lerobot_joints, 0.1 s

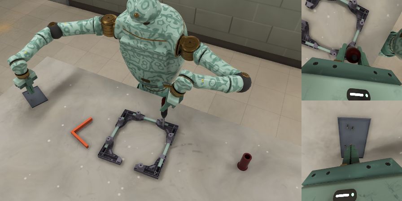R joints 101 64 -89 68 -123 104 71, 568 -520 54, 0 0 -100, -99 16 0, 2. L joints 85 74 -54 130 134 -98 11, 435 237 172, 12 -42 -90, -97 -26 -1, 32. Torso joints 183. Base. Camera 1201 548 1134, -60 -30 -74, -44 90 0
{"right_j1.pos": 100.6, "right_j2.pos": 64.3, "right_j3.pos": -88.7, "right_j4.pos": 68.3, "right_j5.pos": -123.4, "right_j6.pos": 103.8, "right_j7.pos": 70.8, "right_grip.pos": 2, "left_j1.pos": 85.3, "left_j2.pos": 73.6, "left_j3.pos": -53.7, "left_j4.pos": 129.8, "left_j5.pos": 134.3, "left_j6.pos": -98.2, "left_j7.pos": 10.9, "left_grip.pos": 29, "t1.pos": 183.1, "forward.pos": 0.0, "left.pos": 0.0, "turn_left.pos": 0.0}

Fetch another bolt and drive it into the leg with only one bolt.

{"right_j1.pos": 100.6, "right_j2.pos": 64.3, "right_j3.pos": -88.7, "right_j4.pos": 68.3, "right_j5.pos": -123.4, "right_j6.pos": 103.8, "right_j7.pos": 70.8, "right_grip.pos": 0, "left_j1.pos": 85.1, "left_j2.pos": 73.5, "left_j3.pos": -53.9, "left_j4.pos": 129.8, "left_j5.pos": 134.2, "left_j6.pos": -98.3, "left_j7.pos": 10.8, "left_grip.pos": 20, "t1.pos": 183.0, "forward.pos": 0.0, "left.pos": 0.0, "turn_left.pos": 0.0}
